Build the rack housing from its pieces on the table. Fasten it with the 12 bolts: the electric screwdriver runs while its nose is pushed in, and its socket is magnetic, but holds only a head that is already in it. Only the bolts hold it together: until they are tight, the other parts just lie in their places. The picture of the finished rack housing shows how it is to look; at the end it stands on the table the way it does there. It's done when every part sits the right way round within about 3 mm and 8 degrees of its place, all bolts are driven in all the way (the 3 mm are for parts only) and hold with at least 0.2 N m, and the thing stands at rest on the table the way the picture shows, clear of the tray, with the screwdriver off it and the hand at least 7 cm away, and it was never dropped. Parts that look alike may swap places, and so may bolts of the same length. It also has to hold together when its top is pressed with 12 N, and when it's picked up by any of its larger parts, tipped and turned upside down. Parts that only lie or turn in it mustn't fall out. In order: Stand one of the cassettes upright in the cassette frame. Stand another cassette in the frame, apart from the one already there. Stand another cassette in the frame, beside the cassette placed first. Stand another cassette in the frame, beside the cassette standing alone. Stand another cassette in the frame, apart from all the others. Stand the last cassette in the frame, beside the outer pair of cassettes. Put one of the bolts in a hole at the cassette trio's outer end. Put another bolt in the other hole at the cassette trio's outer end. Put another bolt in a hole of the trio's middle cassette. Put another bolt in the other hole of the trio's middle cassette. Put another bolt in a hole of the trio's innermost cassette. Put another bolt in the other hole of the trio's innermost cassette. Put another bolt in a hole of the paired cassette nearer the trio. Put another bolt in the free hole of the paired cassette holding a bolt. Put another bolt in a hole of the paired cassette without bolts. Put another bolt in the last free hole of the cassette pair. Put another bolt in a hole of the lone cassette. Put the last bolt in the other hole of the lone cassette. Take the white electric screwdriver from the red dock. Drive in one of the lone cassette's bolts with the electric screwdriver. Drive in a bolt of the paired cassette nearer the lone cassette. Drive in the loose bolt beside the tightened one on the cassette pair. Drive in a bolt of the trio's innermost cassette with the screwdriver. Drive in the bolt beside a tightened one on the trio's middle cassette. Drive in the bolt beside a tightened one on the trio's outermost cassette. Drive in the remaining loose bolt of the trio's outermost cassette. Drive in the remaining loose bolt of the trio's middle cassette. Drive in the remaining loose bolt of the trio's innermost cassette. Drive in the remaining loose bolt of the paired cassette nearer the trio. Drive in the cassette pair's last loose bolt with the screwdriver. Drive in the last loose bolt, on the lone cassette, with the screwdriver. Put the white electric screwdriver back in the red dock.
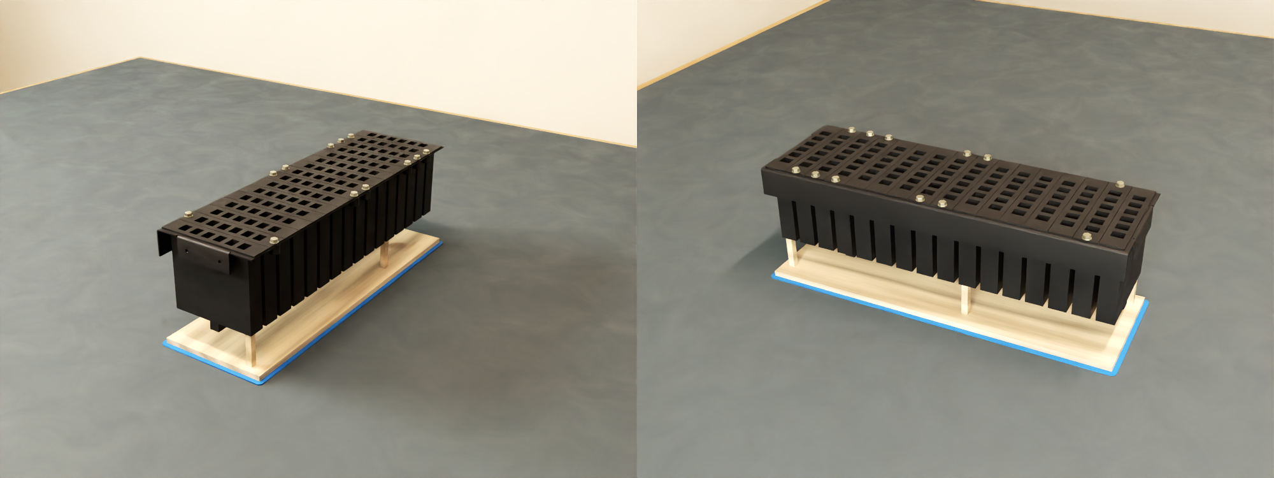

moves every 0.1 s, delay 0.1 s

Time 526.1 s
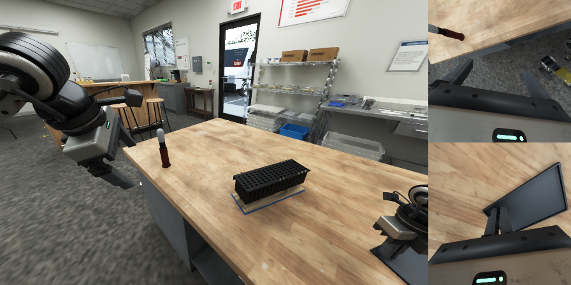C527 R623618306499600497600501492006e626543238 L451549321510591540530536412108e383532282

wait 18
R499501500
R499499500
R498494501499500499500
R496486502499502498500
R492477504499503496500
R487471505498505494500
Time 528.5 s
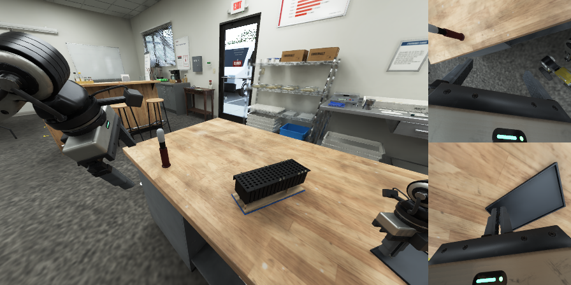C527 R622614306501600496600499490006e626542238 L451549321510591540530536412108e383532282

R480467507498507492500
R474464510498509490500
R468465513499510488500
R463468516501510487500
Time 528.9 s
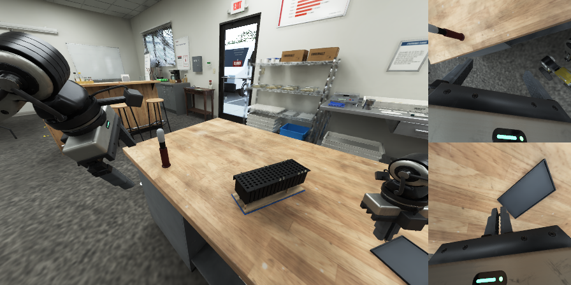C527 R613600310513599493597486480006e624538243 L451549321510591540530536412108e383532282

R460472517503509487500e482484534
R457476518505509487500 Le499498498
R455481519507509486500
R453485520509509486500
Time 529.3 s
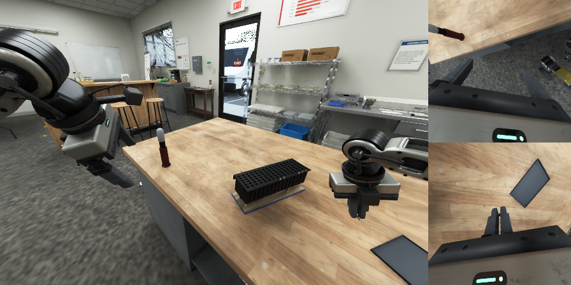C527 R596588317532595495588469466006e617531256 L451549321510591540530536412108e383532282

R452489522510509487500
R451491524512509488500e458485538
R451494523515508488500e452478535
R452495521517507488500e450481530
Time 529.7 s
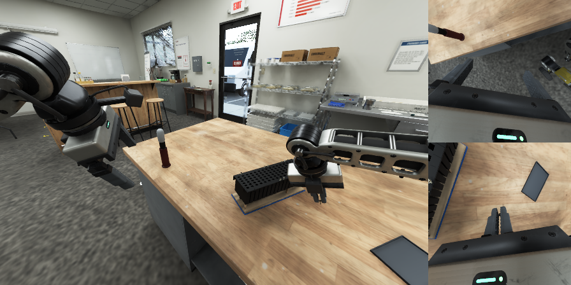C527 R575584326549587504576459449006e602527273 L451550321510591540530536412108e383532281

R452496520519507489500e447485526
R452497520523506490500
R453499521526505490500
R457503520528505492500e449506515
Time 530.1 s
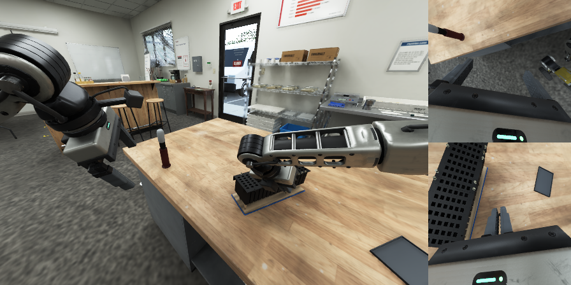C527 R555583334564573523563466430006e580520285 L451550321510591540530536412108e383532281

R463504519528504493500
R470505516527502495500
R477507512522501497500
R485507508516500498500
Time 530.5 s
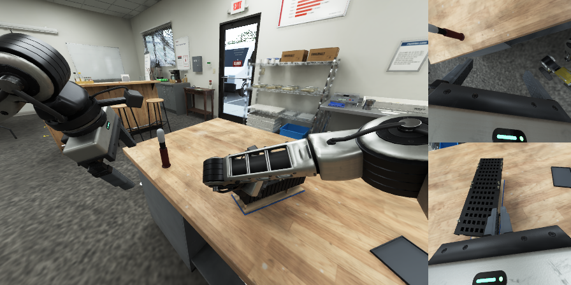C527 R540584342572553544557491418006e560524290 L451550321510591540530536412108e383532281

R492505505510500499500
R497504502
R500503501501500500500
R500501500
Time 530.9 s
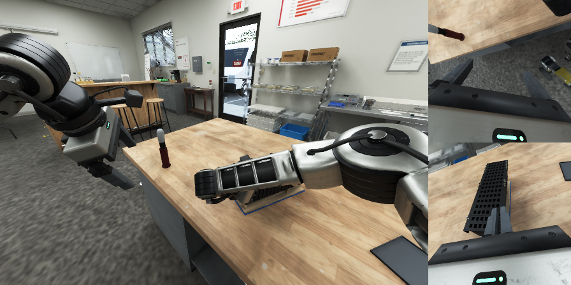C527 R537587344573546550557500418006e554528291 L451550321510591540530536412108e383532281

hold
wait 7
R500501500
R500502500
R500503500
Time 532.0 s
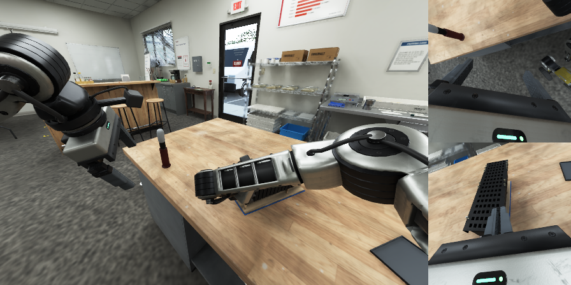C527 R537587344573546550557500418006e554528291 L451550321510591540530536412108e383532281

R501504500
R501504500
R500503501
R499502501
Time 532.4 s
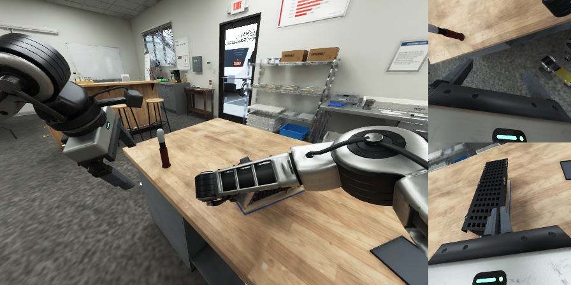C527 R537588344573546550557500418006e554529291 L451550321510591540530536412108e383532281

R499502500
R500501499
R501500499
hold
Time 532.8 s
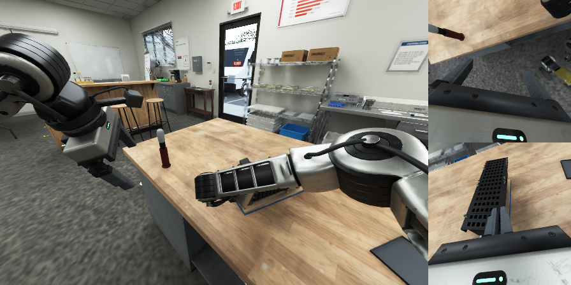C527 R537589344573546550557500418006e554529291 L451550321510591540530536412108e383532281

R501500500
R501500501
hold
hold
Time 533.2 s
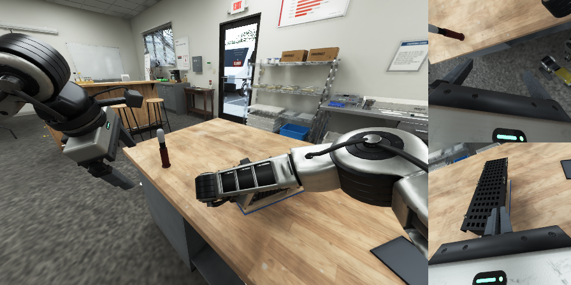C527 R537589344573546550557500418006e554529291 L451550321510591540530536412108e383532281

R499501501
hold
R498501500
R499501499
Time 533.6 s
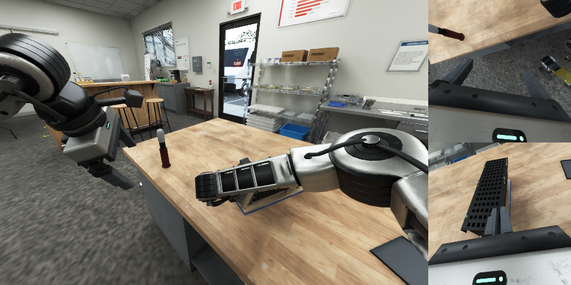C527 R537589344573546550557500418006e554529291 L451550321510591540530536412108e383532281

hold
R500500499
R501500499
R501500499
